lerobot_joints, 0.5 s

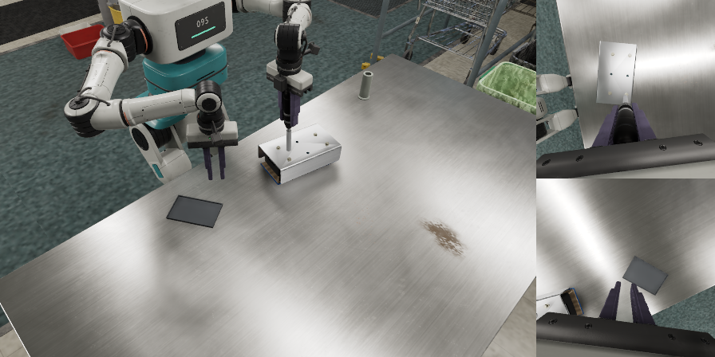R joints 80 53 -74 103 -94 99 -89, 460 -269 912, 0 0 -100, -68 -74 0, 22. L joints 98 -3 -82 56 91 -103 145, 521 -25 1000, 1 6 -100, 100 -8 1, 30. Torso joints 329. Base. Camera 1125 -832 1745, -46 54 -70, 76 65 1
{"right_j1.pos": 80.1, "right_j2.pos": 53.3, "right_j3.pos": -74.1, "right_j4.pos": 103.0, "right_j5.pos": -94.0, "right_j6.pos": 99.2, "right_j7.pos": -89.0, "right_grip.pos": 17, "left_j1.pos": 98.2, "left_j2.pos": -3.0, "left_j3.pos": -81.9, "left_j4.pos": 56.3, "left_j5.pos": 90.5, "left_j6.pos": -103.3, "left_j7.pos": 145.0, "left_grip.pos": 24, "t1.pos": 329.4, "forward.pos": 0.0, "left.pos": 0.0, "turn_left.pos": 0.0}

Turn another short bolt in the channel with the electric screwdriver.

{"right_j1.pos": 80.1, "right_j2.pos": 53.3, "right_j3.pos": -74.1, "right_j4.pos": 103.1, "right_j5.pos": -94.0, "right_j6.pos": 99.2, "right_j7.pos": -89.0, "right_grip.pos": 17, "left_j1.pos": 97.0, "left_j2.pos": -7.7, "left_j3.pos": -83.2, "left_j4.pos": 47.6, "left_j5.pos": 89.8, "left_j6.pos": -104.0, "left_j7.pos": 140.8, "left_grip.pos": 11, "t1.pos": 329.5, "forward.pos": 0.1, "left.pos": 0.0, "turn_left.pos": 0.0}
